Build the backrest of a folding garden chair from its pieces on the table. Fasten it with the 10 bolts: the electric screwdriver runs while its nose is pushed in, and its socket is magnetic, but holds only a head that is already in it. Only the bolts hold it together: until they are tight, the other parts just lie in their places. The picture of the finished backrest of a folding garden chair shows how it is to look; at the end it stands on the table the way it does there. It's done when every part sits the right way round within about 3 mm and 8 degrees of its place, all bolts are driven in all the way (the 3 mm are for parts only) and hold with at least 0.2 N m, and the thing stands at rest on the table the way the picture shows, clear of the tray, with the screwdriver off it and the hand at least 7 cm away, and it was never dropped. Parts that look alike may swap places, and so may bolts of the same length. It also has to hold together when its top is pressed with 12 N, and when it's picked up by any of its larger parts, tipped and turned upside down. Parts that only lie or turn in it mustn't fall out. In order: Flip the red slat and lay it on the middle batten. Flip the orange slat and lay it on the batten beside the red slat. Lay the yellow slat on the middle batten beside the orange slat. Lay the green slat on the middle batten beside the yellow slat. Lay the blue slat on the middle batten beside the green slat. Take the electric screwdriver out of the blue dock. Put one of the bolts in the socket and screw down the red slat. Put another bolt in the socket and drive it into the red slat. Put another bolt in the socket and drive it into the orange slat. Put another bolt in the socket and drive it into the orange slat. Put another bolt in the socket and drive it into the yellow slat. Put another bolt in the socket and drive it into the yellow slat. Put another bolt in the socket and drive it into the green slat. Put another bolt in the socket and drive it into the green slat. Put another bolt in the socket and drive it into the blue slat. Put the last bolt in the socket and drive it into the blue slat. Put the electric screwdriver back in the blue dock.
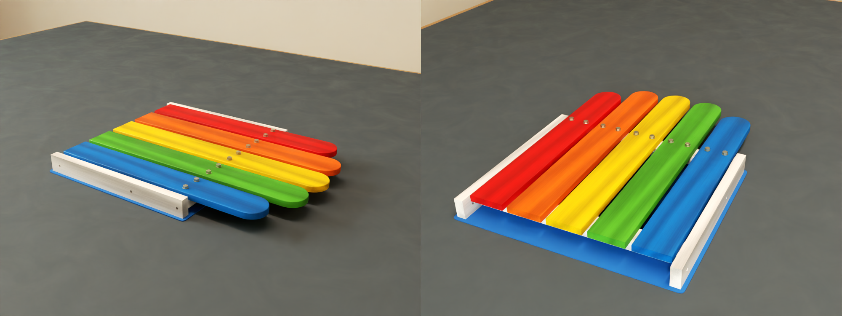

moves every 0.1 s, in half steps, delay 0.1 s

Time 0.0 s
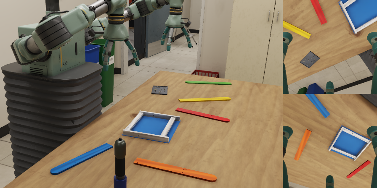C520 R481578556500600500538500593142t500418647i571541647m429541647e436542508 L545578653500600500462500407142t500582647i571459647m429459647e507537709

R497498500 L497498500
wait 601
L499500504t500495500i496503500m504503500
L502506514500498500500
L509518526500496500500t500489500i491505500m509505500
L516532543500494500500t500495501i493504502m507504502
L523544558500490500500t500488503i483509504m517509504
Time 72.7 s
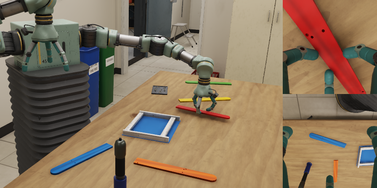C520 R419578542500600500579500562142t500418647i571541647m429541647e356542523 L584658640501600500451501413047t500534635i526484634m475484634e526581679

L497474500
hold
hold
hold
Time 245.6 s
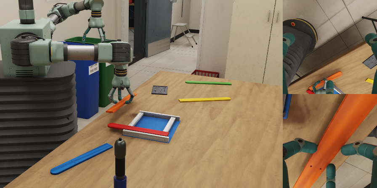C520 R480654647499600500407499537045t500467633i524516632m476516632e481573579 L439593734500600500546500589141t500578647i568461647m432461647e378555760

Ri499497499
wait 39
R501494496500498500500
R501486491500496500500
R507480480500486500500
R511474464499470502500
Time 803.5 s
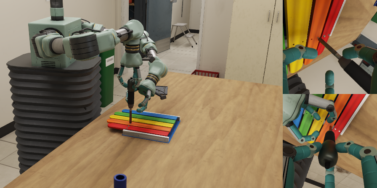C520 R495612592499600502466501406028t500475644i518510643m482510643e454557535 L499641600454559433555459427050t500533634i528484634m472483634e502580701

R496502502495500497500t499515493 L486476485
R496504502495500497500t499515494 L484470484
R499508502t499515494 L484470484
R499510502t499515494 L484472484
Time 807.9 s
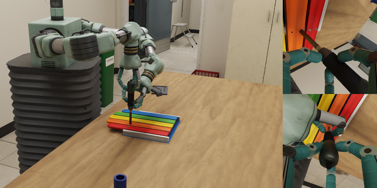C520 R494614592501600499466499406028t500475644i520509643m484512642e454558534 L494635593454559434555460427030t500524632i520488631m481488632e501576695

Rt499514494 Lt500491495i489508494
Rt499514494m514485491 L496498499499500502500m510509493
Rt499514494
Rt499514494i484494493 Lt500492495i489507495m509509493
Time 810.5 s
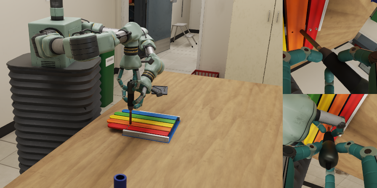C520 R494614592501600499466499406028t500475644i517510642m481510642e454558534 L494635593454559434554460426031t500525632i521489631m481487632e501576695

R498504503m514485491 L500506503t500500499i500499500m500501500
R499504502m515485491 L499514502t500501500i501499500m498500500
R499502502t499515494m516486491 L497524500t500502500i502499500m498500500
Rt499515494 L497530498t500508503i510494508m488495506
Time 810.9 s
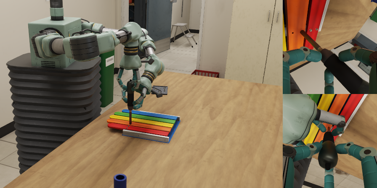C520 R494614592501600499466499406028t500475644i516511642m480509643e455558535 L494636593454558433555460427034t500526632i522488631m479486632e501577695

R499500502t499515494i487493493 L495532497t500512509i516490515m481491514
Rt499515494 L495530497t500523514i518489513m476487514
R499500502 L496526499t500525510i519489507m477487508
R498500503m517487490 L497520500t500519505i515491502m486492502
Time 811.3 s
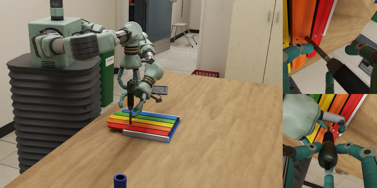C520 R495614592501600499466499406028t500475644i516511642m480509643e455558535 L494643592454559433555460427083t500549645i541476645m455474646e500583694

Ri488492493 L496514502i510494501m493496500
R498496503t499515493 L496508502
R499492502t499515493 Lt500502500
R499486502t499515493m518488490 L497500500t500502500i502499500
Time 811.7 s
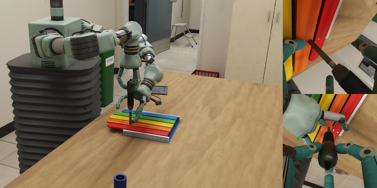C520 R495613592501600499466499406028t500475644i516510642m480509643e455557535 L494645592454559433555460427101t500559646i550471646m448470646e500584693

R497482500t499515493 L497498500t500496500i498501500m503502500
R494472501t499515493 L499494502t500494500i496502500m505503500
R492464501t499515493 L501488508t500492500i495504500m507504500
R489466502t499515493 L507482517t500490500i489506499m511506500
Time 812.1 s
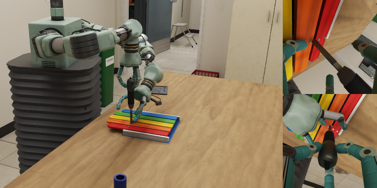C520 R494610592501600499465499406028t500475644i517510643m480510643e454555535 L494645592454559433555460427092t500554646i546473646m453473646e500584694

R490472500t499515493i488492493 L515482528i489506497m511506498
R493480500t499515493 L519484536t500494500i489506494m511506495
Rt499515493m518488490 L521488539t500491494i493504494m510506490
Rt499515493 L517490534t500489490i496503494m505503494e505492521
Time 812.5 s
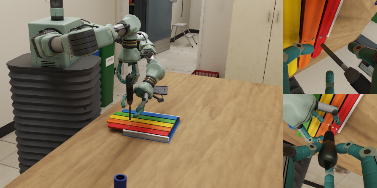C520 R493607591501600499466499406028t500475644i517510643m480510643e453554534 L497642597454559433555460427065t500544645i533480641m467480641e501582698

Rt499515493 L515492528t500489488i496502494m504502494
Rt499515494 L507494517t500496494i496502494m503502495
Rt499515494 Lt500499498
Rt499515494 Li499501498m501501498
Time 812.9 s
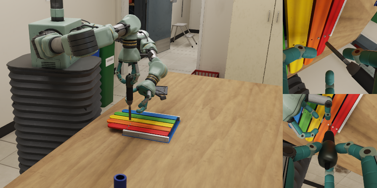C520 R493607591501600499466499406028t500475644i517510643m481510643e453554534 L500641600454559433555460427051t500534635i528483634m472483634e502581701

R498496503t499516493i488492494 Lt500499499
Rt499516493 Lt500499503i497502499m503502499
Rt499516493 Lt500497501i494504497m506504497
Rt499516493m518488490 Lt500499499i501500500m499500500
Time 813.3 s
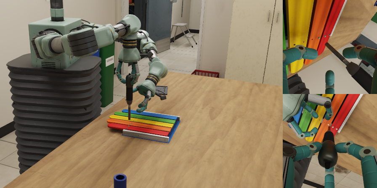C520 R493607591501600499466499406028t500475644i518510643m481510643e453554535 L500641600454559433555460427046t500533637i526485633m474485633e502581701

Rt499516493
Rt499516493i487492493
Rt499516493
Rt499516493
Rt499516493
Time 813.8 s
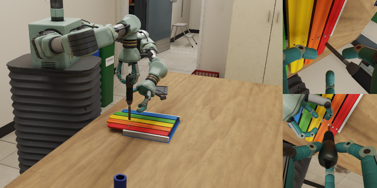C520 R493607591501600499466499406028t500475644i518510643m482510643e453554535 L500641600454559433555460427050t500533634i529484633m471484633e502581701

Rt499516493
Rt499516493i487493493
Rt499516493
Rt499516493
Rt499516493
Rt499516493
Rt499516493
Rt499516493
Rt499516493
Rt499516493
Rt499516493
Rt499516493
Rt499516493
Rt499516493
Rt499516493
Rt499516493
Rt499516493
Rt499516493
Rt499516493
Rt499516493m517487489
Rt499516493
Rt499516493
Rt499516493
Rt499516493
Rt499516493
Rt499516493
Rt499516493
Rt499516493
Rt499516493i487493493
Rt499516493
Rt499516493
Rt499516493
Rt499516493
Rt499516493
Rt499516493
Rt499516493
Rt499516493
Rt499516493
Rt499516493
Rt499516493
Rt499516493
Rt499516493
Rt499516493
Rt499516493
Rt499516493
Rt499516493
Rt499516493
Rt499516493
Rt499516493
Rt499516493
Rt499516493
Rt499516493
Rt499516493
Rt499516493
Rt499516493
Rt499516493
Rt499516493i487494493
Rt499516493
Rt499516493
Rt499515493m518487489
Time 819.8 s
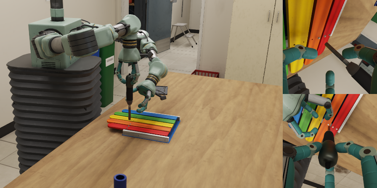C520 R493607591501600499466499406028t500475644i518510643m482510643e453554535 L500641600454559433555460427050t500533634i529484633m471484633e502581701

Rt499515493
Rt499515493
Rt499515493
Rt499515493
Rt499515493
Rt499515493i488493493
Rt499515493
Rt499515493
Rt499516493
Rt499516493
Rt499515493
Rt499515493
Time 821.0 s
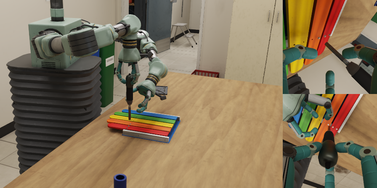C520 R493607591501600499466499406028t500475644i518510643m482510643e453554535 L500641600454559433555460427050t500533634i529484633m471484633e502581701

Rt499515493
Rt499516493
Rt499516493
Rt499515493
Rt499515493
Rt499515493
Rt499516493
Rt499516493
Rt499515493
Rt499515493
Rt499515493
Rt499516493
Rt499516493
Rt499515493
Rt499515493
Rt499515493
Rt499516493
Rt499516493
Rt499515493
Rt499515493
Rt499515493
Rt499516493
Rt499516493
Rt499515493
Rt499515493
Rt499515493
Rt499516493
Rt499516493i488494494
Rt499515493
Rt499515493
Rt499515493
Rt499515493
Rt499515493
Rt499515493
Rt499515493
Rt499515493
Rt499515493
Rt499515493
Rt499515493
Rt499515493
Rt499515493
R493496503t499515493 L498494506
R486496502502502501500t499515493 L497490515498500499500
R480496503t499515493 L504486530498500496500t500499499i498501499m502501499
R485496504502502501500t499515493 L511482547499504492500t500497498i495503498m505502498
Rt499515493 L521480567500510486500t500493497i490505496m510505496
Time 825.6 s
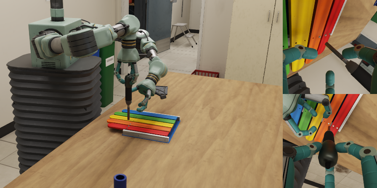C520 R491607591500600499465500406028t500475644i518510643m482510643e452554534 L500640603455559433554459427048t500532634i528484633m472484633e503579705

Rt499515493 L528478589502516477500t500489494i486508492m514508492
R501492506502502501500t499515493 L531480605504522471500t500490495i488507493m512507493
R505488513502506501500t499515493 L530480617505526462500t500501502i503498503m497498503
R512480528503512500500t499515493 L527482620506532460500t500502504i505497506m495497506
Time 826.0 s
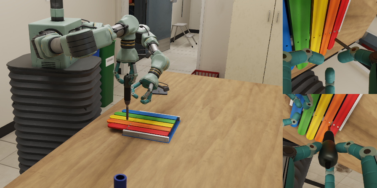C520 R491607591500600500464500407028t500475644i518510643m482510643e452555534 L505638616457565437543453423023t500522629i515491626m485491626e503574714

R520472544504520501500t499515493 L530484624506534457500i506496506m494496506e491442567
R530462561506528502500t499515493 L531488625507536459500t500500501i501499502m499499502
R541452573506536502500t499515493 L532492624509538460500t500497499i496502499m504502499
R546446584508540503500t499515493 L532496621511540461500t500494497i492505496m508505496
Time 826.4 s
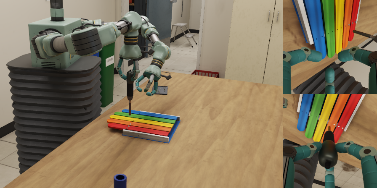C520 R495602600499600503452502412028t500475644i518510643m482510643e460552541 L511635641465578449510449415032t500524633i520488632m480488632e501561730

R548446591508544503500t499515493 L530498620511540464500t500491496i489507494m511507494
R549448594509546504500t499515493 L529502621513540465500t500492496i490506494m510506494
R550454595509546504500t499515493 L529506621513542468500t500491496i489506493m511506493
R553458594509546504500t499515493 L527514620513544468500t500494498i494504497m506504497e481476543
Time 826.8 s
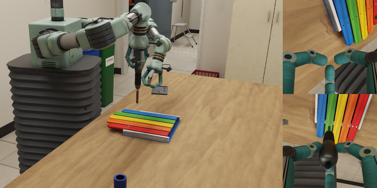C520 R504593616498600508430504429028t500475644i518510643m482510643e470548554 L518636663473589462478456413008t500515628i509495626m491495626e497555741

R552462596509548504500t499515493 L527518620514544470500t500496500i495502499m504503499
R552466596508548506500t499515493 L526520619515544472500t500499502i498500502m502501501
R552470599510548507500t499515493 L526524619517544473500t500498502i497500502m503501501e482508546
R552474599510548507500t499515493 L527526617519544474500t500504505i506495506m495496506e481524550
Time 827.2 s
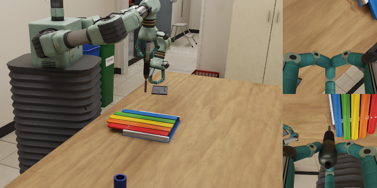C520 R514587633497599514412504453028t500475644i518510643m482510643e479547570 L523640685481595476448470420001t500511628i506497627m493497627e493552750

R552478599509548509500t499515493 L529534619519544477500
R550482592509546509500t499515493 L528536616519544480500e485534546
R544486583509540509500t499515493m518487488 L526538615521544481500e483536544
R534490566508534506500t499515493 L523540609520542482500i501500501e483540542
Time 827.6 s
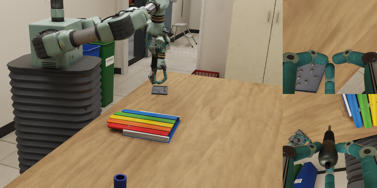C520 R524584651496598520402500480028t500475644i518510643m482510643e485546588 L529646707490599491424487436012t500514633i512493632m489493632e490558760

R522496548505524503500t499515493 L521542598519538484500
R515494528503516502500t499515493 L516540580516532487500e490536525
Rt499515493 L513534558514524490500
Rt499515493 L506530536510516493500
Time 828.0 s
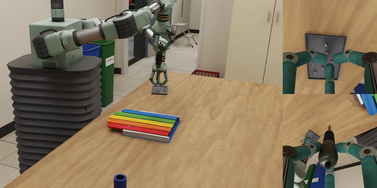C520 R529584660496597523400497495028t500475644i518510643m482510643e486546595 L533654724499600503411500454012t500515633i512493633m488493633e487563765

R497498498501500498500t499515493 L503526517
Rt499515493 L499516504
R496496499t499515493
Rt499515493 L497500498500500500500
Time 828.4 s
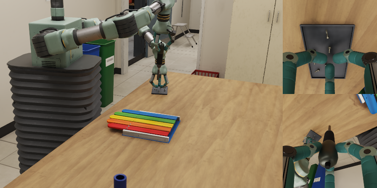C520 R529584660497597523400498495028t500475644i518510643m482510643e486547595 L534659728501600506409504459012t500515633i512493633m488493633e487566766

Rt499515493 L497498498
Rt499515493
Rt499515493
Rt499515493
Rt499515493
Rt499515493
Rt499515493i488493494
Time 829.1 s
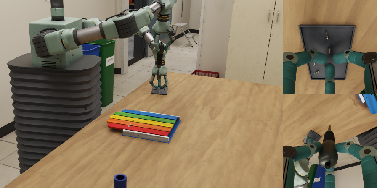C520 R529584660497597523400498495028t500475644i518510643m482510643e486547595 L534659728501600506409504459012t500515633i512493633m488493633e487566766

Rt499515493
Rt499515493
Rt499515493
Rt499515493
Rt499515493
Rt499515493
Rt499515493
Rt499515493
Rt499515493
Rt499515493
Rt499515493
Rt499515493
Rt499515493
Rt499515493
Rt499515493
Rt499515493 L498498499
Rt499515493 L498504499497496498500
Rt499515493 L498510499492492494500
Rt499515493 L498514499487490494500
Rt499515493 L498516499489490495500
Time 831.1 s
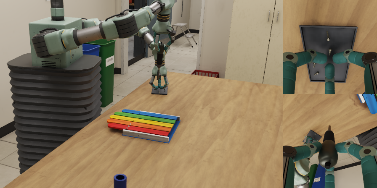C520 R529584660497597523400498495028t500475644i518510643m482510643e486547595 L535661728503600502411504455012t500515633i512493633m488493633e486568768

Rt499515493 L497516498492494497500
Rt499515493 L497516498
Rt499515493 L498510499
Rt499515493 L498506499
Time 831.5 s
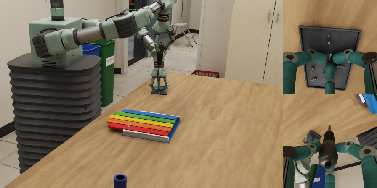C520 R529584660497597523400498495028t500475644i518510643m482510643e486547595 L535665728504600499412503453012t500515633i512493633m488493633e485570769

Rt499515493
Rt499515493
Rt499515493
R497496498t499515493 Lm499500500
Rt499515493
Rt499515493 Lt500495500i495502500m504503500
Rt499515493
Rt499515493 Li495503500
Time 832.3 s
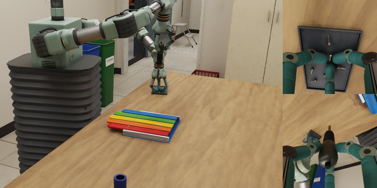C520 R529584660497597523400498495028t500475644i518510643m482510643e486547595 L535665728505600499412503453008t500512632i510494633m489494633e485571769

Rt499515493 L498496499t500496500i495503499m504502500
Rt499515493 L498492499t500496501i496503500m504502501
Rt499515493 L498484499t500496500m504502500
Rt499515493 L497476498t500499498i497502497m503501497
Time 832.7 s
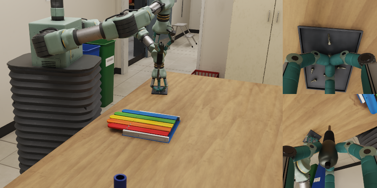C520 R529584660497597523400498495028t500475644i518510643m482510643e486547595 L535665728505600499412503453000t500508634i507496634m493496634e485570769

Rt499515493 L497466498t500498497i495503495m504502495
Rt499515493 L497464498
Rt499515493 L498466499t500495498i494504496m506503496
Rt499515493 L498474499
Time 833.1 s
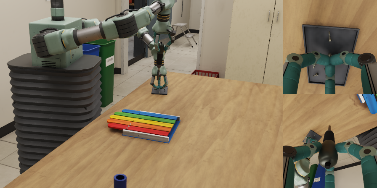C520 R529584660497597523400498495028t500475644i518510643m482510643e486547595 L535660728505600499412504453000t500508633i506496633m493496632e484567770

Rt499515493 L498484499
Rt499515493
Rt499515493
Rt499515493 Li494505495
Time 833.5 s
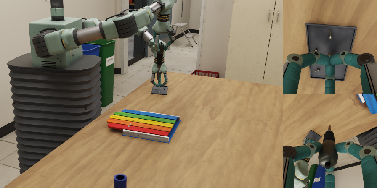C520 R529584660497597523400498495028t500475644i518510643m482510643e486547595 L535657728505600499412503453000t500507633i506496633m493496633e484566770

Rt499515493
Rt499515493
Rt499515493
Rt499515493
Rt499515493
Rt499515493 Lt500496498
Rt499515493
Rt499515493
Rt499515493
Rt499515493 Li493505494
Rt499515493
Rt499515493
Rt499515493 Lt500497498
Rt499515493 L496492495498498499500
Rt499515493 L495484489496496499500
Rt499515493 L493472478487494498500
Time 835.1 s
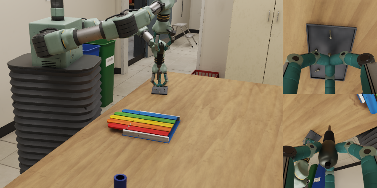C520 R529584660497597523400498495028t500475644i518510643m482510643e486547595 L535657727505600498412503452000t500508633i506496633m493496633e484566770

Rt499515493 L489460460478490497500
Rt499515493 L486450441465484494500
Rt499515493 L482442421450482494500
Rt499515493 L478442406440482494500
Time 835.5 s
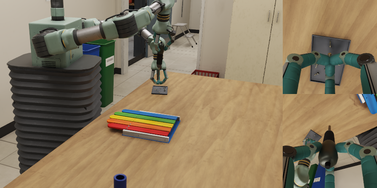C520 R529584660497597523400498495028t500475644i518510643m482510643e486547595 L533649717509597479417496445000t500508633i506496633m493496633e479566775

Rt499515493 L477444395434484492500
Rt499515493 L474452388431488493500
Rt499515493 L473458383427490492500
Rt499515493 L475470384429494493500
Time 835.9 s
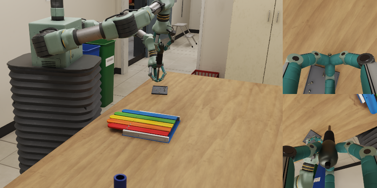C520 R529584660497597523400498495028t500475644i518510643m482510643e486547595 L529640697515581443421476444000t500508633i506496633m493496633e474574781

Rt499515493 L478480389436494494500
Rt499515493 L485492401447496495500
Rt499515493 L489500416459498495500i494504496
Rt499515493 L494506437472498497500
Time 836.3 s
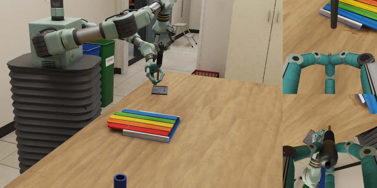C520 R529584660497597523400498495028t500475644i518510643m482510643e486547595 L527637678519557420421461453000t500508633i506496633m493496633e473586780

Rt499515493 L496508458
Rt499515493 L497506476
Rt499515493
Rt499515493
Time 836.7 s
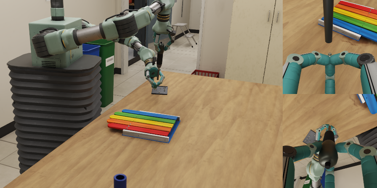C520 R529584660497597523400498495028t500475644i518510643m482510643e486547595 L527639673520551417421458455000t500508633i506496634m493496633e475590777

Rt499515493
Rt499515493
Rt499515493
Rt499515493
Rt499515493
Rt499515493
Rt499515493
Rt499515493
Rt499515493
Rt499515493
Rt499515493
Rt499515493
Rt499515493
Rt499515493
Rt499515493
Rt499515493
Rt499515493
Rt499515493
Rt499515493
Rt499515493
Rt499515493
Rt499515493
Rt499515493
Rt499515493
Rt499515493
Rt499515493
Rt499515493
Rt499515493
Rt499515493
Rt499515493
Rt499515493
Rt499515493
Rt499515493
Rt499515493
Rt499515493
Rt499515493
Rt499515493 L498494496500500497500
Rt499515493 L499490494500502497500
Rt499515493 L500484493499502494500
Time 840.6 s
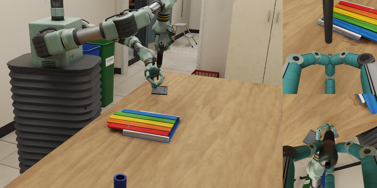C520 R529584660497597523400498495028t500475644i518510643m482510643e486547595 L527638673521551416421459455000t500508633i506496634m493496633e475590777

Rt499515493 L503478490499502492500
Rt499515493 L503474490500502490500
Rt499515493 L503474490499502492500
Rt499515493 L500478490
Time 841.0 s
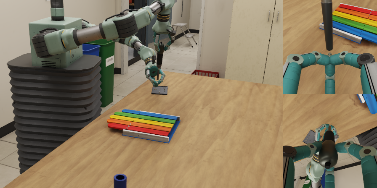C520 R529584660497597523400498495028t500475644i518510643m482510643e486547595 L528635671522549416418462457000t500508633i506496634m493496633e476589777

Rt499515493 L499482492
Rt499515493
Rt499515493 L497492498
Rt499515493 L497494498
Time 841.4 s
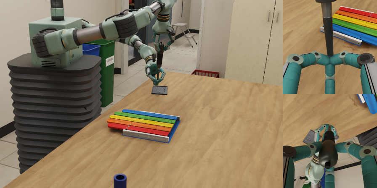C520 R529584660497597523400498495028t500475644i518510643m482510643e486547595 L528633671522549415418462457000t500508633i506496634m493496633e476588777

Rt499515493
Rt499515493
Rt499515493
Rt499515493
Rt499515493
Rt499515493
Rt499515493
Rt499515493
Rt499515493
Rt499515493
R496498495t499515493
R497500493t499515493
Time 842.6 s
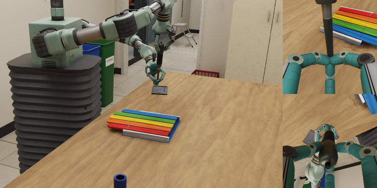C520 R529584660497597523400498495028t500475644i518510643m482510643e486547595 L529633671522549415418462457000t500508633i506496634m493496633e476588777

R499500492t499515493
R500502490t499515493
R498502489t499515493i488493493m518487489
R497500490500512503500t499515493
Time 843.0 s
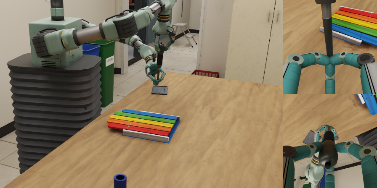C520 R529585659497597523400498495028t500475644i518510643m482510643e486547594 L529633671522549415418462457000t500508633i506496634m493497633e476588777

R496500495498526506500t499515493
R496498499499540509500t499515493
R495498504499544509500t499515493
R494496505499546509500t499515493
